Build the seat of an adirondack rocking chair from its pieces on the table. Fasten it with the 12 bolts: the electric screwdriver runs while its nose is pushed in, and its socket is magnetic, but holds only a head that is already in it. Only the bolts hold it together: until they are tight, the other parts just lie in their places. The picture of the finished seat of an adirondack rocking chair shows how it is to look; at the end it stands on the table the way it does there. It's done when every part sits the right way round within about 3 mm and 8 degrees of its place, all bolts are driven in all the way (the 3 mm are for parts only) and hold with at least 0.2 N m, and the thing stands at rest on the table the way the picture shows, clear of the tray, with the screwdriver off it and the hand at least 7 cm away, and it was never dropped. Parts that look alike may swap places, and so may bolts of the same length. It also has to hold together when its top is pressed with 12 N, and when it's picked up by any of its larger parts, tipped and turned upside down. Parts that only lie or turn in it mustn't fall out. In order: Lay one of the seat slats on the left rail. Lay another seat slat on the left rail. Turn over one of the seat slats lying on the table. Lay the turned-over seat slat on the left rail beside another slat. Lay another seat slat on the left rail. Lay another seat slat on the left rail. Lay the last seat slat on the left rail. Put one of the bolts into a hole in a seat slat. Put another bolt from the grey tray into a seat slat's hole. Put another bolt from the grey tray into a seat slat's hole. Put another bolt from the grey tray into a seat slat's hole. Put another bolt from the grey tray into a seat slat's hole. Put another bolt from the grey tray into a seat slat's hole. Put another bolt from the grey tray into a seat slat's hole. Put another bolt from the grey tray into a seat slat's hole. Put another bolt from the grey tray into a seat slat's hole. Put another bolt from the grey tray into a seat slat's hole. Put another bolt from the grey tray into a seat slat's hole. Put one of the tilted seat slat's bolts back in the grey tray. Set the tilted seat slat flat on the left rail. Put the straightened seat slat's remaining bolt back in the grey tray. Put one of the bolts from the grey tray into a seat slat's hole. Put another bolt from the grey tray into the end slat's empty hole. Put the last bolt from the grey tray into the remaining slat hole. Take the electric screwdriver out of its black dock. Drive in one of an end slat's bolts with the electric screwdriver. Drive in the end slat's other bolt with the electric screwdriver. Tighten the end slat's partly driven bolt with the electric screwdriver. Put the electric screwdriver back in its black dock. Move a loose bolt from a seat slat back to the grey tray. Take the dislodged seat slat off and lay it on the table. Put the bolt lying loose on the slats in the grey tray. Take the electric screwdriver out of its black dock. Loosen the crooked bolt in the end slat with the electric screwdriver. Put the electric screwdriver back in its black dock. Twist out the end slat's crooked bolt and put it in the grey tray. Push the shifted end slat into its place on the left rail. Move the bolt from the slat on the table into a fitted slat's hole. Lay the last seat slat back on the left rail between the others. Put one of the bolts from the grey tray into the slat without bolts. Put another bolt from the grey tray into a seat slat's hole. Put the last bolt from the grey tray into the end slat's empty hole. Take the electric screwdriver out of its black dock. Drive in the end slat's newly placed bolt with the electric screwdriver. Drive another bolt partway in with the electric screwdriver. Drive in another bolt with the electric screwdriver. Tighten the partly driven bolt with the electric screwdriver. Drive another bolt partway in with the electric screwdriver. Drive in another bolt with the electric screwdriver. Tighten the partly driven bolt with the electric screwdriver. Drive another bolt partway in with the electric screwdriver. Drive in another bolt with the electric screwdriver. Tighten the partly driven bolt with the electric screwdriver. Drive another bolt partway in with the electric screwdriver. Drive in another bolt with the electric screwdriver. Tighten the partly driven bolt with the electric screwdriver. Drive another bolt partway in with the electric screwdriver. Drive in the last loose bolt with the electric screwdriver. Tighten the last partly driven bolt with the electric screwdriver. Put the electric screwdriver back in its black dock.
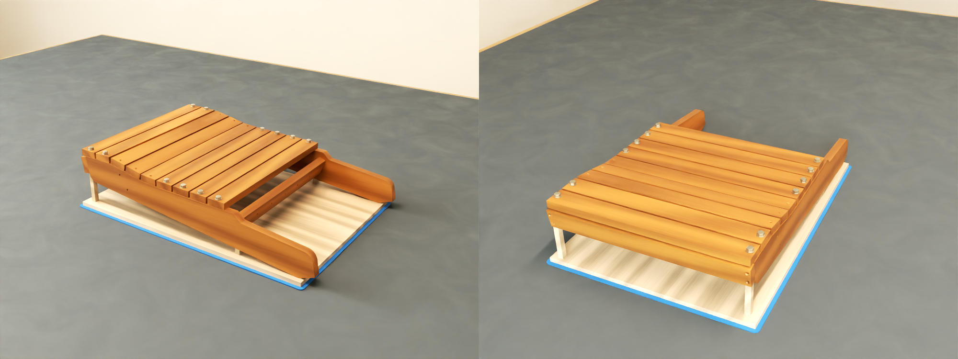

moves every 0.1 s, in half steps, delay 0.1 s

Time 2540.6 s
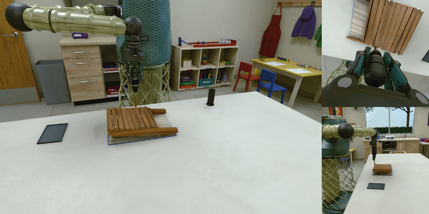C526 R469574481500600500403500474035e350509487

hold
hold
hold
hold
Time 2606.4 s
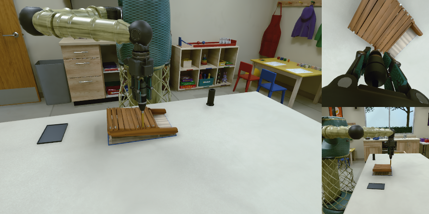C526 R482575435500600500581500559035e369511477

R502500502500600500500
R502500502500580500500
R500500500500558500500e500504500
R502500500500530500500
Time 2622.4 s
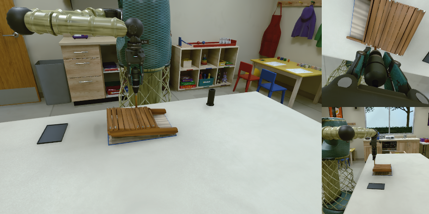C526 R470575481500600500404500474035e350512487

Re498510500
R500502500
R500504500
hold
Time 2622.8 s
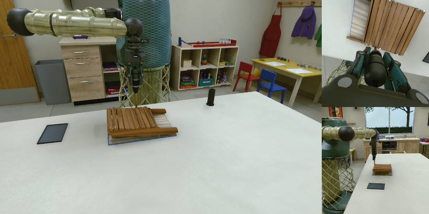C526 R470575481500600500404500474035e350513487

hold
hold
hold
hold
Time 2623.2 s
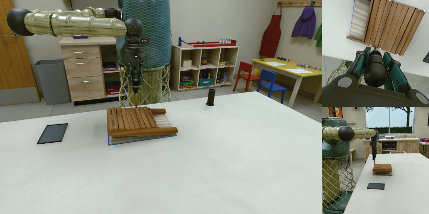C526 R470575481500600500403500474035e350513487

R502504500
R502506500
R500508500
R500508502
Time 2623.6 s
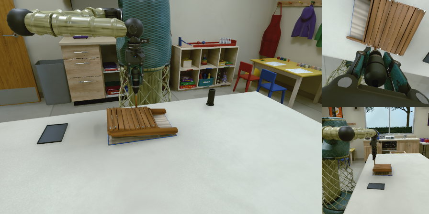C526 R470575481500600500403500474035e350513487

R500508502
hold
hold
R500506500
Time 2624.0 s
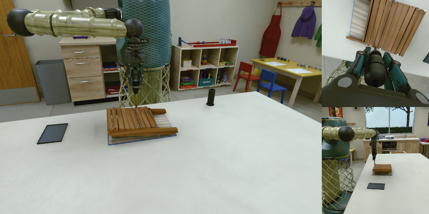C526 R470576481500600500403500474035e350514487

hold
hold
hold
hold
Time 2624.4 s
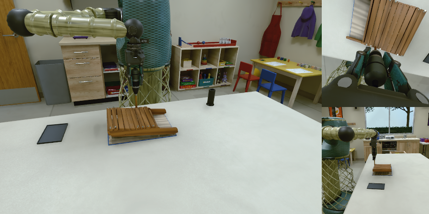C526 R470576481500600500403500474035e350514487

R500508502
hold
R500506500
hold
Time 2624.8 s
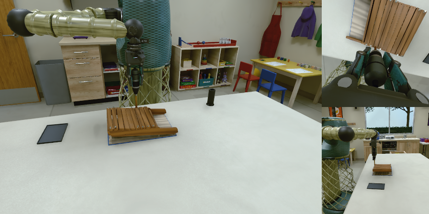C526 R470576481500600500404500473035e350514487

hold
hold
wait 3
R500494502
R502482502
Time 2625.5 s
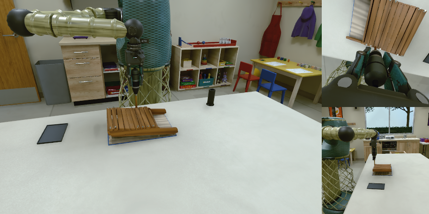C526 R470576481500600500404500474035e350514487

R502484502
hold
R500496500
hold
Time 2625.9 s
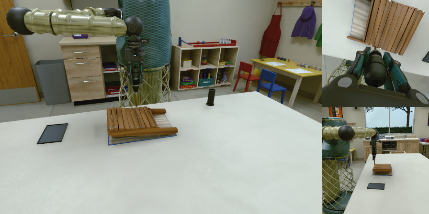C526 R470574481500600500403500474035e350512487

hold
hold
hold
hold
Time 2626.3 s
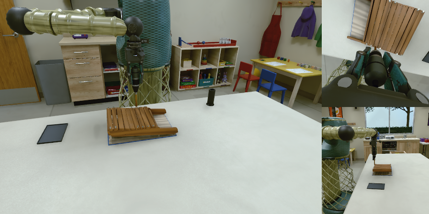C526 R470574481500600500403500474035e350512487

hold
hold
hold
hold
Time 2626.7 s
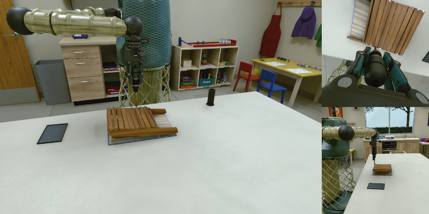C526 R470574481500600500403500474035e350512487

hold
hold
hold
hold
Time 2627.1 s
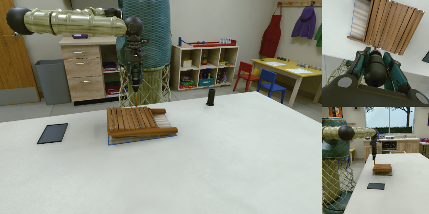C526 R470574481500600500403500474035e350512487

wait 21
R504490494
R507480484
R514478461
R522486435e525498486
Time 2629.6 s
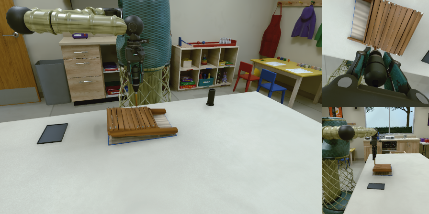C526 R471572479500600500403500474035e351511486

R529494418
R533496412
R532494410e541500479
R532496410
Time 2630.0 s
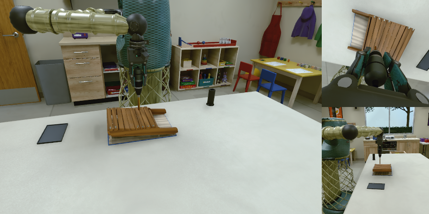C526 R476570463500600501403500474035e358510483

R531498412
R529498416
R526502430
R519508451e527512488
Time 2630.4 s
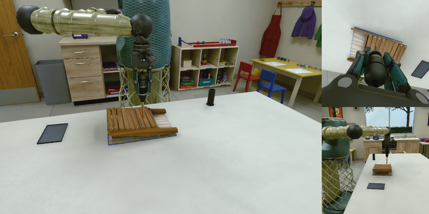C526 R482570446500600501403500474035e367510478

R510510473
R503506490
hold
hold
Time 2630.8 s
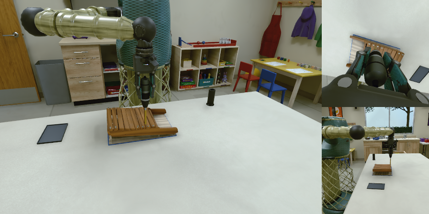C526 R485573436500600500403500474035e372512477

hold
hold
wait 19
R494494496
R488492493
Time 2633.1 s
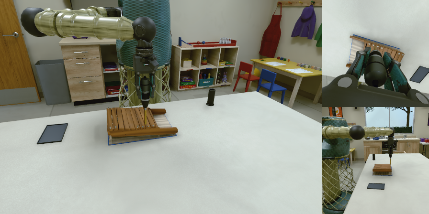C526 R485572436500600500404500474035e372512477

R486500493
R490510495
R496512498
R500506500
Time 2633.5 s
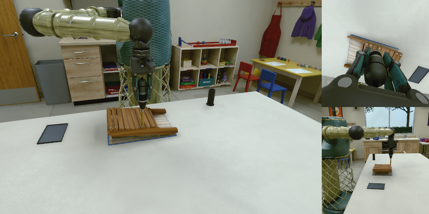C526 R482574435500600500404500474035e370512477

R500502500
R500502500
hold
R502498498
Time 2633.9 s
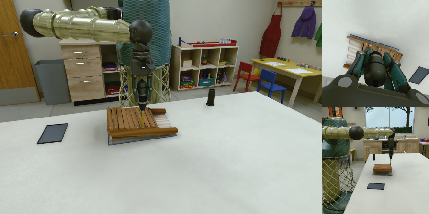C526 R482575435500600500403500474035e370513477

hold
R504500502
R502500504
hold
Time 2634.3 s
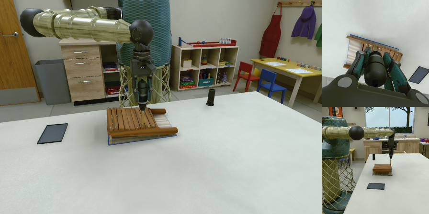C526 R482575435499600500403500474035e370513477

R498500502
R498500502
R496500502
R498500500
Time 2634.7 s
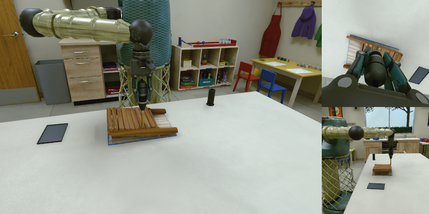C526 R482575435500600499403500474035e370513477

R500502498
R502502498
hold
R502502500
